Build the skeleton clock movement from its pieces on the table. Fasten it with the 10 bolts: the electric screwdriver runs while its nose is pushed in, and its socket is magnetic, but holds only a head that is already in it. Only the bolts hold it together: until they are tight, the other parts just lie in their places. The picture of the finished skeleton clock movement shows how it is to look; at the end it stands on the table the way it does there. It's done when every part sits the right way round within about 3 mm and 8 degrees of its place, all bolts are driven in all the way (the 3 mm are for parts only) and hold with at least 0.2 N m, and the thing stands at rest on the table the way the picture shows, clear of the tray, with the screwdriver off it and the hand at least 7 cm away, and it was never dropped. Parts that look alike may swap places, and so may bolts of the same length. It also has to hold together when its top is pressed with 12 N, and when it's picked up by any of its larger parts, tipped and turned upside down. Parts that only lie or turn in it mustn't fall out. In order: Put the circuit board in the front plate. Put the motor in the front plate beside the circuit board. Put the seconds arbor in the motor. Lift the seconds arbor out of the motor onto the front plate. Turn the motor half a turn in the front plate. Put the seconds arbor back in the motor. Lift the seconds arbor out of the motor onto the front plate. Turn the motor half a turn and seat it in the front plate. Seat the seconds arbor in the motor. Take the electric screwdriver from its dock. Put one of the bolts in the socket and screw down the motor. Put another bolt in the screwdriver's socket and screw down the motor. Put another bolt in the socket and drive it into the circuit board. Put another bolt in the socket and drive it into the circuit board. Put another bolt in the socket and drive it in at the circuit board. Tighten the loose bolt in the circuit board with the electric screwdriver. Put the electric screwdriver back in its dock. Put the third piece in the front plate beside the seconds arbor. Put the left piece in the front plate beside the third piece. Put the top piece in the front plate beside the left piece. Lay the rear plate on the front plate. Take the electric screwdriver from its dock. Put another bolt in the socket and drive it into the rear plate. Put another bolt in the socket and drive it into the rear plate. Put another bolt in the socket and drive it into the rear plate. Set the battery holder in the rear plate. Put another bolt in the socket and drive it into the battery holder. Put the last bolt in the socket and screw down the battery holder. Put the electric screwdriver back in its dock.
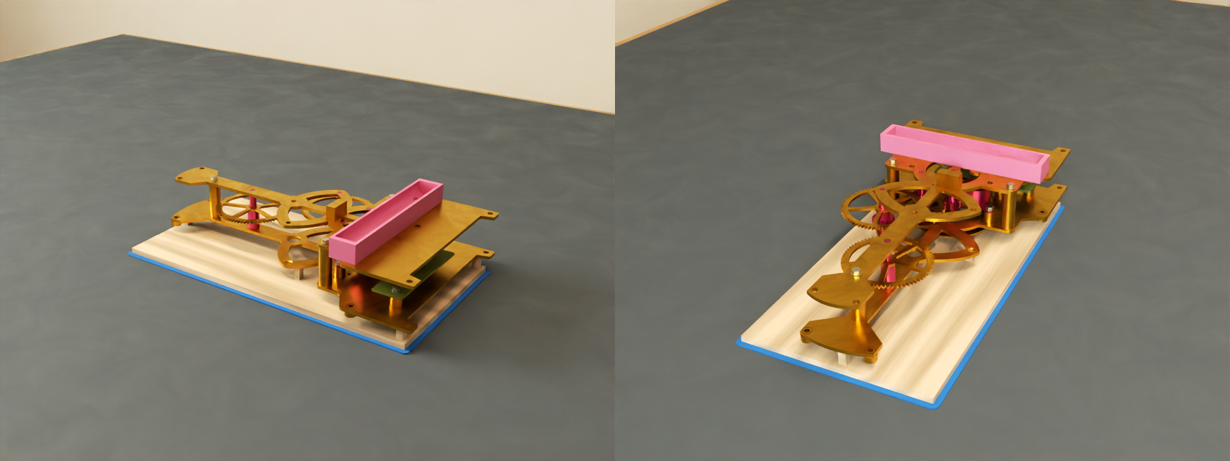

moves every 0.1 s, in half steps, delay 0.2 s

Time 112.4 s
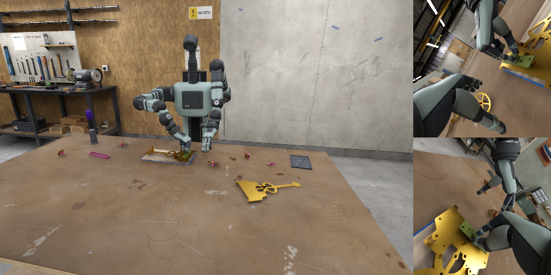C519 R472618526501600500597499474000t513532605i513547606m505538554r491535548e403562579 L501615525501597476537522590081t513510603i518411604m503411605r489410602e515513593

hold
hold
hold
hold
hold
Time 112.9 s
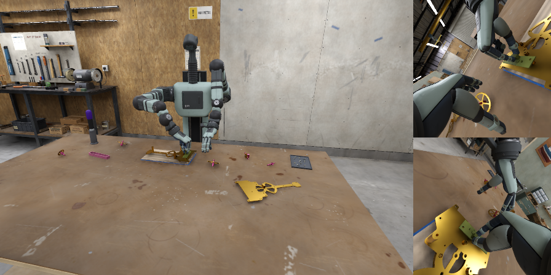C519 R472619526501600500597499474000t512532605i513547606m505538554r491535548e403562579 L501615525501597476537522590081t513510603i518411604m503411605r489410602e515513593

hold
Ri501492498
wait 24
Rt502508497
hold
hold
hold
R500496503
R500494503500502500500
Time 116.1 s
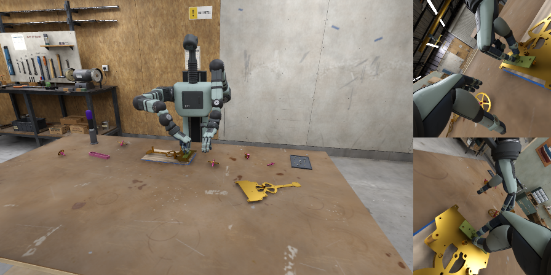C519 R472619526501600500597499474000t513531604i513547606m505538554r491535548e403562579 L501615525501597476537522590081t513510603i518411604m503411605r489410602e515513593

R501494504500504500500
R501496504500504500500
R500500503
R500502503
R500504503
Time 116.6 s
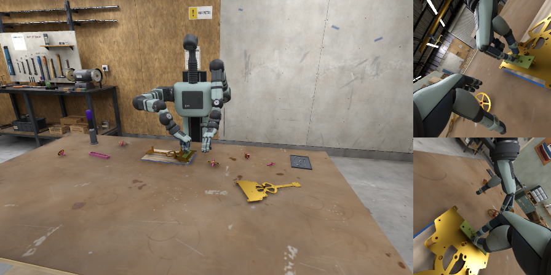C519 R472618527501600500596499472000t513532604i513547606m505538554r491535548e402562579 L501615525501597476537522590081t513510603i518411604m503411605r489410602e515513593

Ri502491497
hold
hold
Rt501508498i501492497
hold
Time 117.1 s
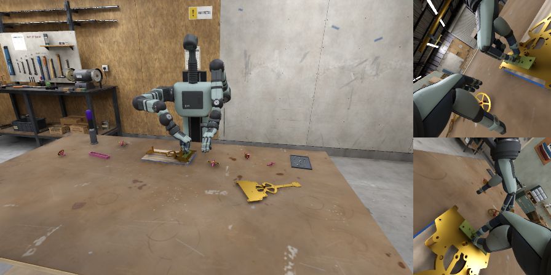C519 R472619527501600500596499472000t513531604i514547606m505538554r491535548e402562579 L501615525501597476537522590081t513510603i518411604m503411605r489410602e515513593

hold
hold
hold
hold
hold
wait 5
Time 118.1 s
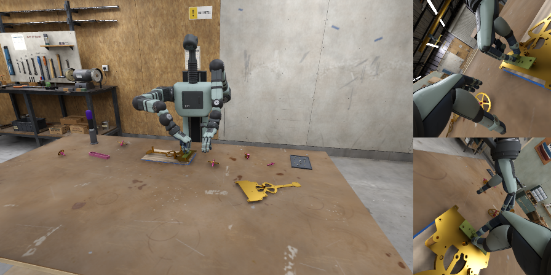C519 R472619527501600500596499472000t513531605i514547606m505538554r491535548e402562579 L501615525501597476537522590081t513510603i518411604m503411605r489410602e515513593

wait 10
Rt500509497
hold
hold
hold
hold
Rt501509497
hold
hold
hold
R500496503
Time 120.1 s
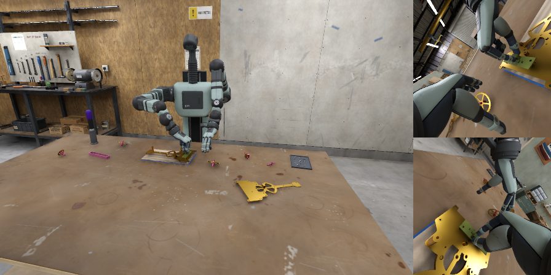C519 R472619527501600500596499472000t513531605i514547606m505538554r491535548e402562579 L501615525501597476537522590081t513510603i518411604m503411605r489410602e515513593

R500494503
R501494501497496500500
R503496500497494500500
R503500500500496500500
hold
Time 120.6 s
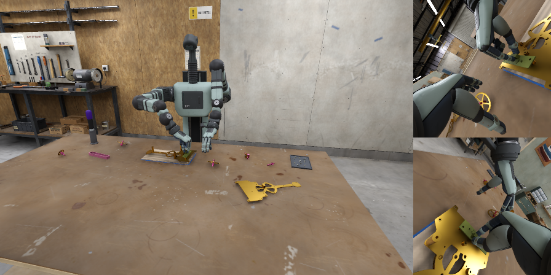C519 R472618527501600499597499475000t513531605i514547606m505538554r491535548e402562579 L501615525501597476537522590081t513510603i518411604m503411605r489410602e515513593

R501502501
hold
hold
R500500503
hold
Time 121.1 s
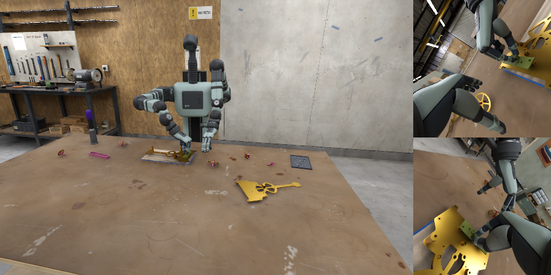C519 R473618526501600500597499475000t513531605i514547606m505538554r491535548e403562579 L501615525501597476537522590081t513510603i518411604m503411605r489410602e515513593

hold
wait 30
Rt501508497
Rt500504499i500496499
Rt500500501i500501500
Rt500499500
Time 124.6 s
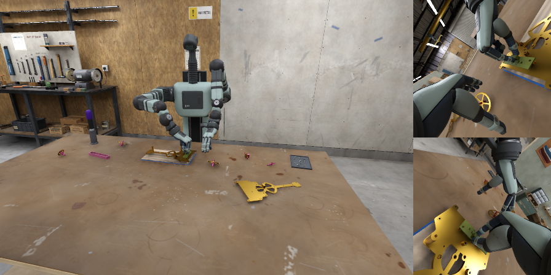C519 R473619526501600500597499475000t513531605i514547606m505538554r491535548e403562579 L501615525501597476537522590081t513510603i518411604m503411605r489410602e515513593

Ri500501500
Rt500499499i500501500
Rt500499500i500502500
Rt500495500i499506500m500500501r500500501
Ri499505499m500500502r500499504
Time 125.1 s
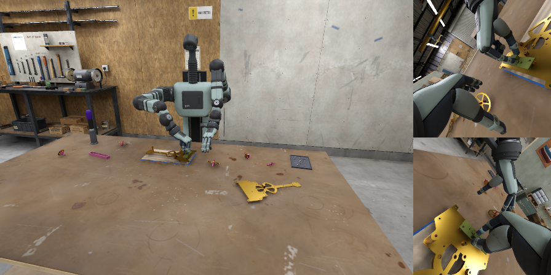C519 R473619526501600500597499475002t513529605i514550606m505538554r491535548e403562579 L501615525501597476537522590081t513510603i518411604m503411605r489410602e515513593

Rt500497500i499503500m500498504r500499505
Rm500498504r500499505
Rm500500502
Rm500500502r500500502
Ri500499499m500500502
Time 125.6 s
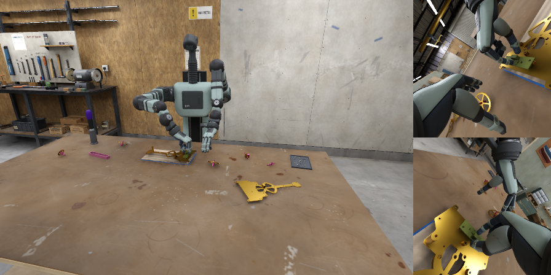C519 R473619526501600500597499475007t513525605i513554606m505536559r491534555e403562579 L501615525501597476537522590081t513510603i518411604m503411605r489410602e515513593

Rm500500502r500500501
Rm500500502
R500494503
R501484504m500500502
R500468506m500501501e503492500
R499452504
R497446503
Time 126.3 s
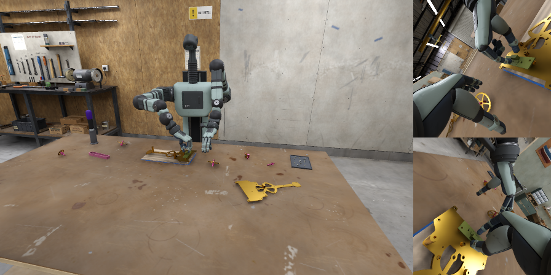C519 R473614527501600499597499475007t513525605i513553605m505536562r491534555e403561579 L501615525501597476537522590081t513510603i518411604m503411605r489410602e515513593

R499454501
R499472501
R500486503
R500496503
hold
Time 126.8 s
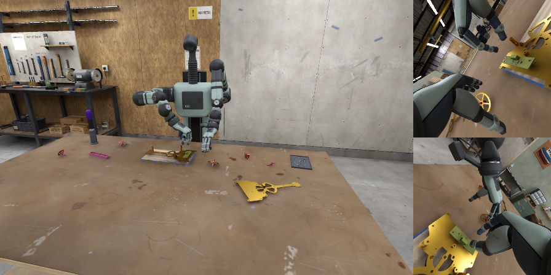C519 R472606527501600500597499475008t513525605i513553605m505537562r491534555e403555579 L501615525501597476537522590081t513510603i518411604m503411605r489410602e515513593

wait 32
L503498503
L517494502501498501500
L534490502504494501500
L558482503507490501500
L578474506510486501500
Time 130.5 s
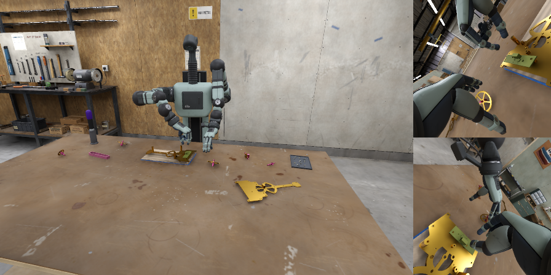C519 R472606527501600500597499475008t513525605i513553605m505537562r491534555e403555579 L504614525501597477535521591081t513510603i518411604m503411605r489410602e518512594

L592474505511484503500
L596474504511482503500
L598476502511482503500
L598474502513482501500
L596476504513482501500
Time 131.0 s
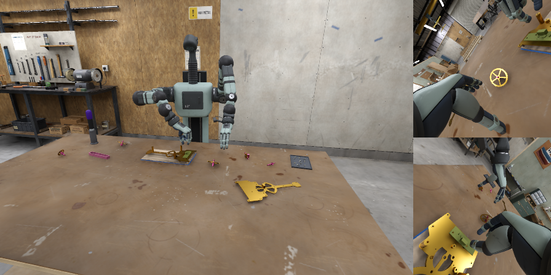C519 R472606527501600500597499475008t513525605i513553605m505537562r491534555e403555579 L528608526501599487521512597081t513510603i518411604m503411605r489410602e531507597

L595476502511484503500
L582478504511486503500
L567480503509488503500
L548484505506490500500
L533490504504494499500
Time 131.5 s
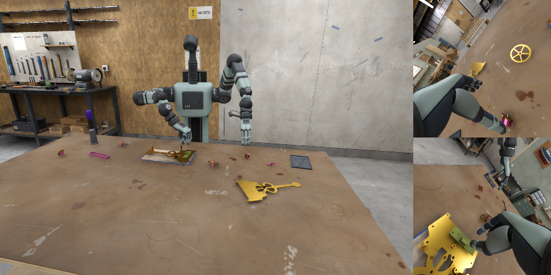C519 R472606527501600500597499475008t513525605i513553605m505537562r491534555e403555579 L553602526500600499506501600081t513510603i518411604m503411605r489410602e542505601

L517494502503496500500
hold
L500498503
hold
hold
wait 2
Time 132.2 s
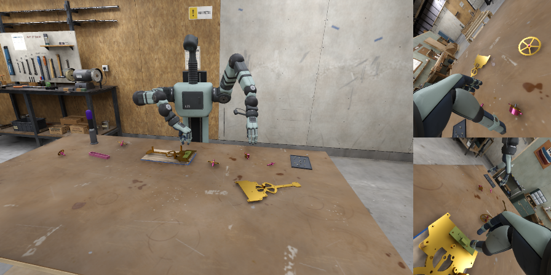C519 R472606527501600500597499475008t513525605i513553605m505537562r491534555e403555579 L556601527500600500504500600081t513510603i518411604m503411605r489410602e544505602

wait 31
Lr500501500
Li501500500m501500500r500517501
Li502500500r501544490
Lm502500500r502552464
Lr502536457
hold
hold
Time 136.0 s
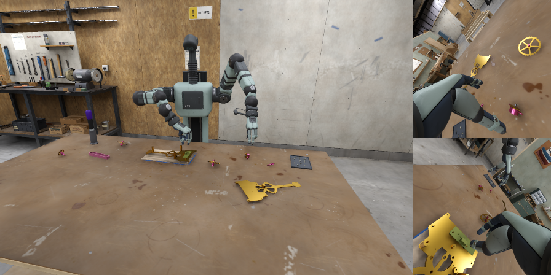C519 R472606527501600500597499475008t513525605i513553605m505537562r491534555e403555579 L556601527500600500504500600081t513510603i520411604m505411605r491467565e544505602

Lr500500495
Lr500499496
hold
Lt500499500i500503501m500501500
L499500504496506496500t500496501i500507501m500504500
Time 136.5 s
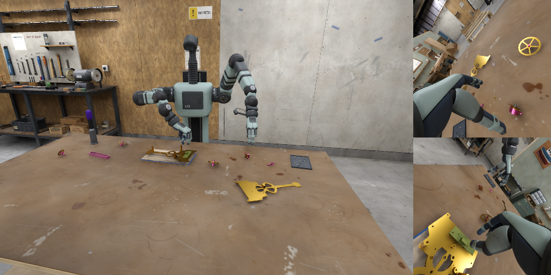C519 R472606527501600500597499475008t513525605i513553605m505537562r491534555e403555579 L556601527500600500504500600081t513511603i520411604m505411605r492466556e544505602

L496504510490516490500t500493501i500510501m500507500
L495508517484526482500t500491501i500510500m500510500
L492514523478536476500t500490500i500510500m500511500
L491518527474544472500t500489500i500510500m500511500
L492522531473546471500t500489500i500511500m500511500
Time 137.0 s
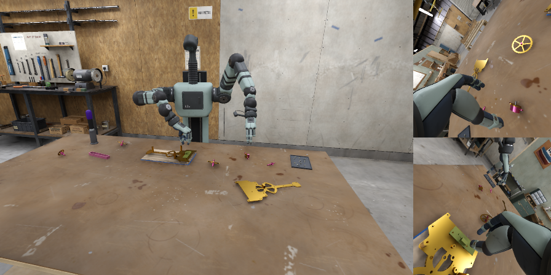C519 R472606527501600500597499475008t513525605i513553605m505537562r491534555e403555579 L556603529511599488522509597065t513500605i520425605m505421605r492466556e544505602

L491524530473548471500t500489500i500511500m500511500
L492526528471548469500t500489500i500505500m500511500
L491526530471548469500t500491500i500505500m500505500
L492524531471548469500t500497500m500505500
L495522531471548469500t500497500
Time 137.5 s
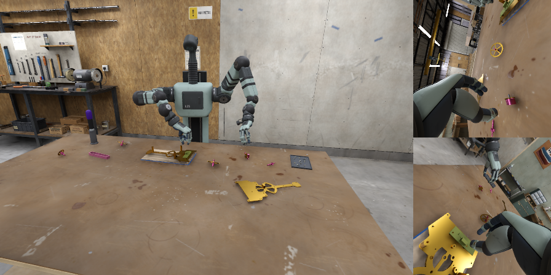C519 R472606527501600500597499475008t513525605i513553605m505537562r491534555e403555579 L554610536525584451569520570033t513483605i520439606m505438605r492466556e555511600

L495522528471548469500t500496499i500503499m500504499r500500499
L496522524474542472500t501486497i500508498m500507498r500500498
L498520517478534476500t500499500i501500500m500500501r500499500
L499518504487522485500i500497501m500498501r500500501
L500518492t499506501i500496501r500500501
